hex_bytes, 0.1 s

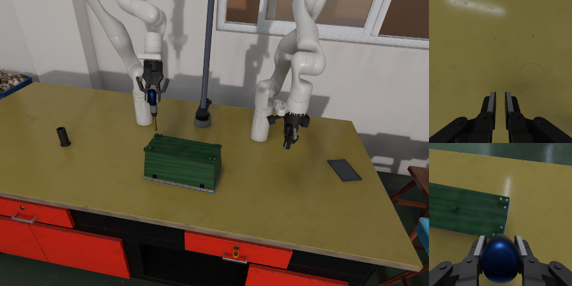R -230 485 995, -2 90 -43, -100 0 5, 35. L 310 577 836, 0 100 0, 0 0 100, 11. Camera 809, 3 58 82, 100 -5 0

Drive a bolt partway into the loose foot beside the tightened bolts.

7F57FC819800800800B46800800800800800800DEC
